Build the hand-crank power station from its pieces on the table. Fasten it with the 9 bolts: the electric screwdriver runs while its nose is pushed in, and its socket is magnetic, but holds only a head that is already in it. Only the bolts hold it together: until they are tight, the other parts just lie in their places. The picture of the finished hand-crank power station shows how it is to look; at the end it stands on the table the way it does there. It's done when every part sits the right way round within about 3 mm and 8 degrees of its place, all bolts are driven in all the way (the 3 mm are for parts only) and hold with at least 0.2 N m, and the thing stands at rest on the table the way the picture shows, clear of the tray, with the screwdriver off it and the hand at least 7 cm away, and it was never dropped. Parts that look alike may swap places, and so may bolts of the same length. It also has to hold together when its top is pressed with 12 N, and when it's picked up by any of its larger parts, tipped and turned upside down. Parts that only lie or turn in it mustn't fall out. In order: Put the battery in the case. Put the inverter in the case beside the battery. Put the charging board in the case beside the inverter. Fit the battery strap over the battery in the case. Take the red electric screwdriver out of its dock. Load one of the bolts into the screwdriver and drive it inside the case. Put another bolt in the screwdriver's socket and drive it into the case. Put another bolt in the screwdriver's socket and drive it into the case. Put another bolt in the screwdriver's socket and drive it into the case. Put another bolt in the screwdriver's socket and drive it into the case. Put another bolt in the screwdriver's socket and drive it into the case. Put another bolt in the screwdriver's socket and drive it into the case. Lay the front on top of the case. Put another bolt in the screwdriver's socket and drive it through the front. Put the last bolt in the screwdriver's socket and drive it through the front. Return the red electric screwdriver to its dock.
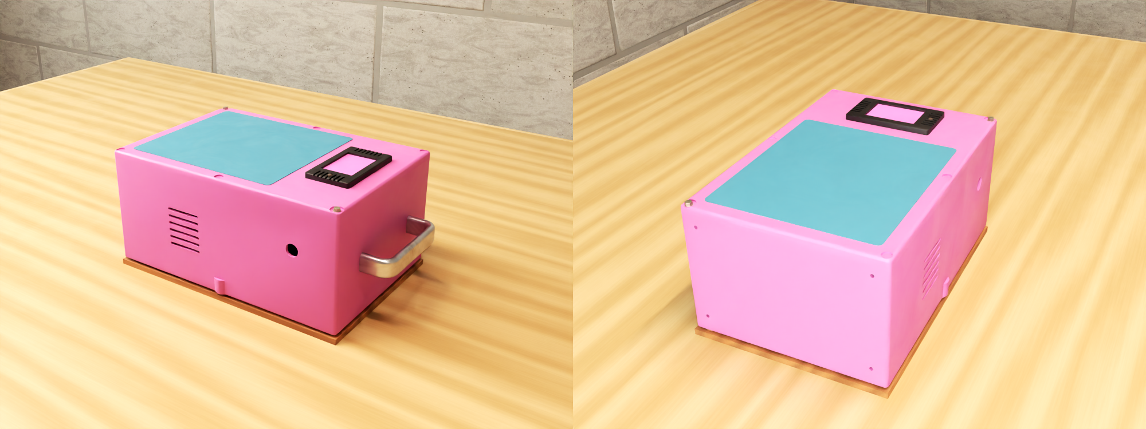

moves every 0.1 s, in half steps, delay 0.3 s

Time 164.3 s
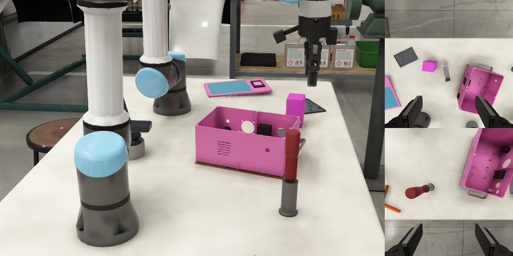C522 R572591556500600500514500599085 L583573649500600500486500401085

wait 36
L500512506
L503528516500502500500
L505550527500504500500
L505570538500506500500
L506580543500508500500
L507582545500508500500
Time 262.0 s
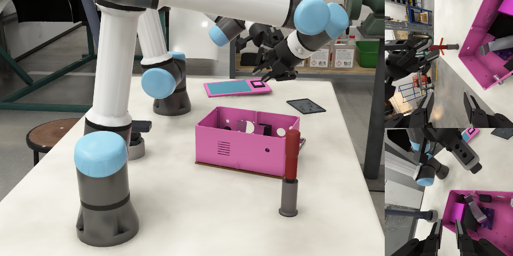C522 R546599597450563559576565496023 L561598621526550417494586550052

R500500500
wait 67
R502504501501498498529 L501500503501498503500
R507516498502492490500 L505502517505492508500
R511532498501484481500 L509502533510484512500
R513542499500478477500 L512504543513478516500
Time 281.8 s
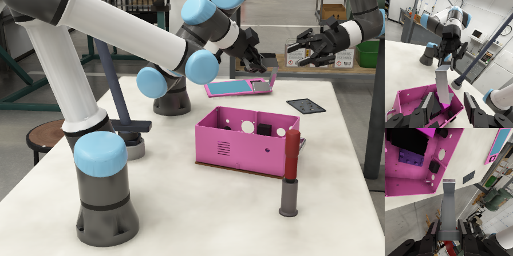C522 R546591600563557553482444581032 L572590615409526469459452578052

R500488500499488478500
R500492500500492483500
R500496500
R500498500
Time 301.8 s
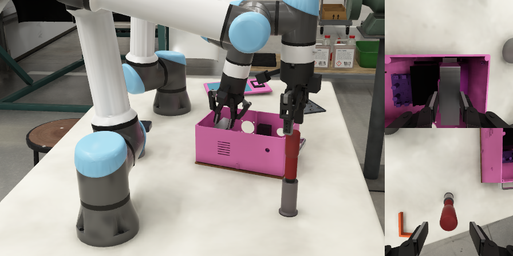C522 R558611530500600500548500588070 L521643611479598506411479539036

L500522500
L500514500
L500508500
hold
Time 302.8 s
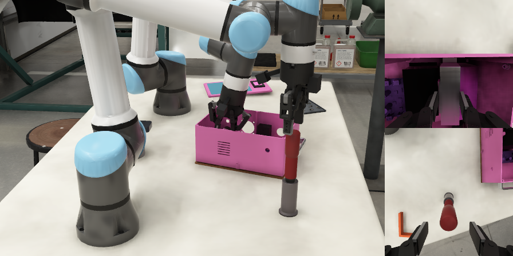C522 R558611530500600500548500588070 L521650611480598506411479539036

hold
L500500500501500503500
L498498499506500507500
L498496499510500508500
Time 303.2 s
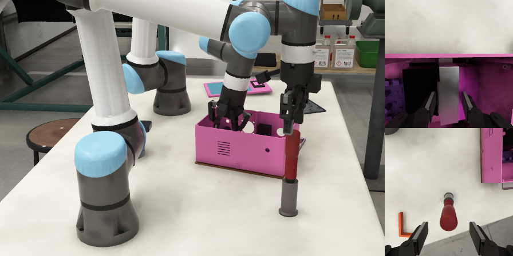C522 R558611530500600500548500588070 L521650611480598506411479539045

L496498500507500509500
L493498502505500510500
L495498502
L495500502501500503500
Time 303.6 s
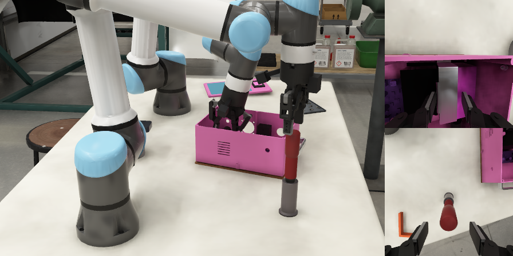C522 R558611530500600500548500588070 L520650611474596511412472538045

L492502504
L492500504
hold
L500500500
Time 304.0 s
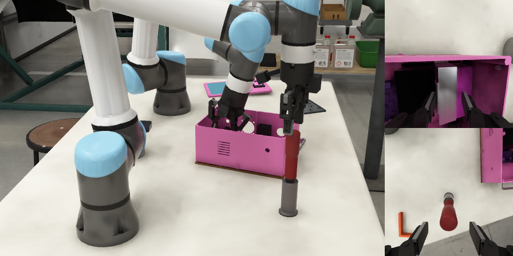C522 R558611530500600500548500588070 L519650612471595512413469538045

hold
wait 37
L503498499
L508490496
L510478495
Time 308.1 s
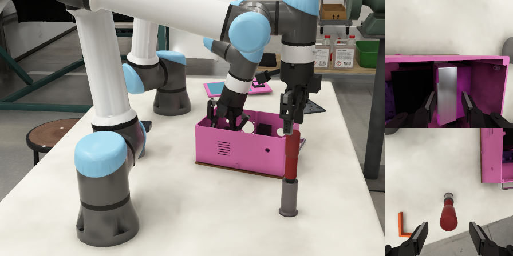C522 R558611530500600500548500588070 L518650612471595512413469538045

L508456496
L506436500
L510424508502496501500
L518426520503488499500
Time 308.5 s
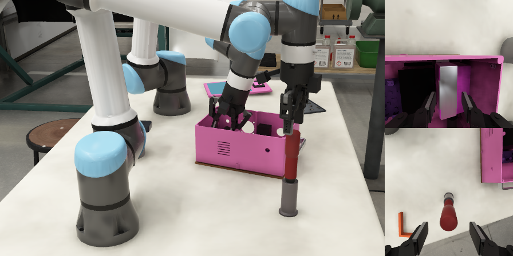C522 R558611530500600500548500588070 L520644611471595512413469538045

L537446539503478497500
L551474557503470497500
L557492564506466496500
L559498565506464496500
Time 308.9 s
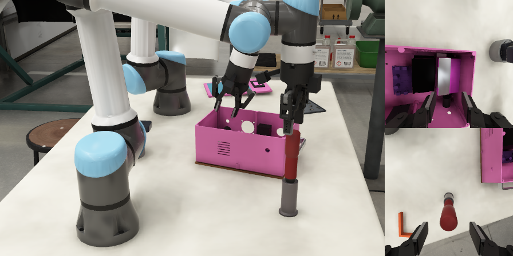C522 R558611530500600500548500588070 L524629616472595510409470529045

L560502567506464496500
L559504565505466493500
L558508562505466493500
L557508564507466494500
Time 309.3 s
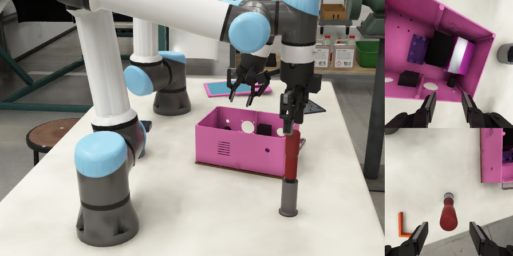C522 R558611530500600500548500588070 L537628630472596505404472503045

L559508567507464494500
L560508567505464493500
L557510564505466493500
L557512564507466494500
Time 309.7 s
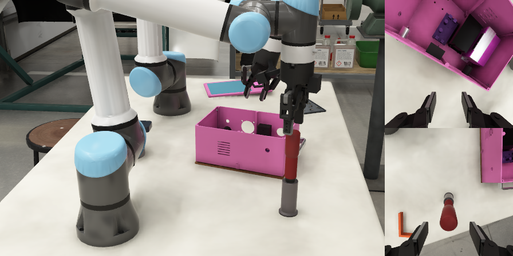C522 R558611530500600500548500588070 L550630645476597502406477476045

L559512565506466496500
L559512567505464493500
L560512569505464493500
L559512567507466494500
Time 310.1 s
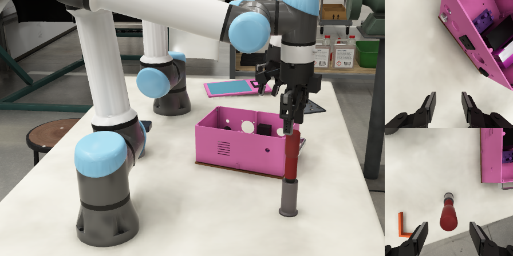C522 R558611530500600500548500588070 L563632659479598499415481452045

L559514565507466494500
L559516565505466493500
L559516565505466493500
L557514564505466493500
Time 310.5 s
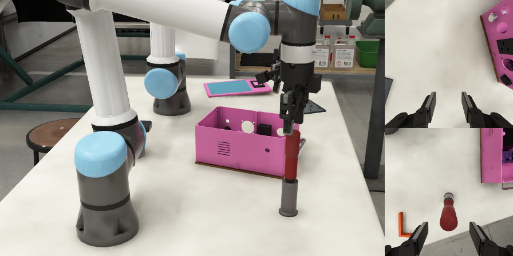C522 R558611530500600500548500588070 L576635674484599497430486430045

L556516568505464493500
L556516568505464493500
L556518568507466494500
L558518568507466494500
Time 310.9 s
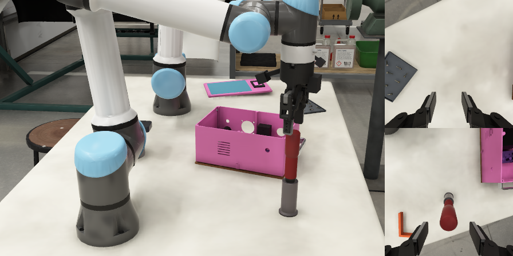C522 R558611530500600500548500588070 L588638689489599496451491413045

L556522568504466495500
L557522566504466495500
L558524568505464493500
L555524565505466493500
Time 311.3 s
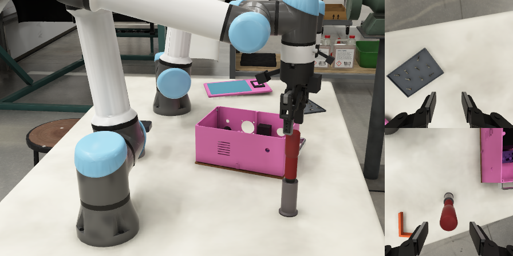C522 R558611530500600500548500588070 L601642704493600497475495403045

L552524560505468493500
L544522553505472493500
L530516539504480495500
L521512525503488497500
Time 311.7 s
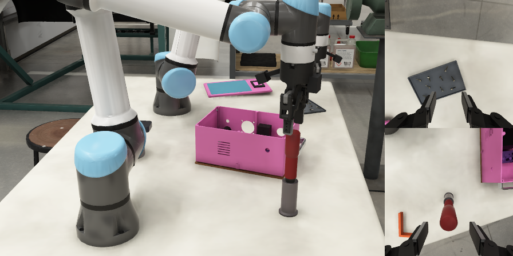C522 R558611530500600500548500588070 L613648719498600498502498400045

hold
L503502503
L500500500500500500500
hold
